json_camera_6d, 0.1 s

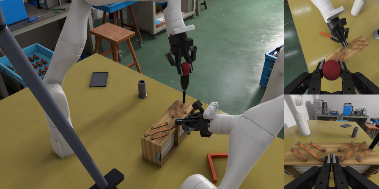R 156 109 1188, -75 0 66, 57 -51 64, 4. L 173 -105 1199, 24 96 14, -92 27 -29, 35. Camera 945, -4 -80 -60
{"right": {"position": [0.156, 0.109, 1.188], "rotation": [-0.340, -0.859, -0.382, 0.568, -0.512, 0.644], "gripper": 0.004}, "left": {"position": [0.173, -0.105, 1.199], "rotation": [0.317, 0.060, -0.947, -0.917, 0.274, -0.290], "gripper": 0.035}}

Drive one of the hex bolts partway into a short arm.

{"right": {"position": [0.156, 0.113, 1.190], "rotation": [-0.348, -0.860, -0.373, 0.568, -0.510, 0.646], "gripper": 0.007}, "left": {"position": [0.173, -0.102, 1.201], "rotation": [0.318, 0.062, -0.946, -0.917, 0.274, -0.290], "gripper": 0.021}}
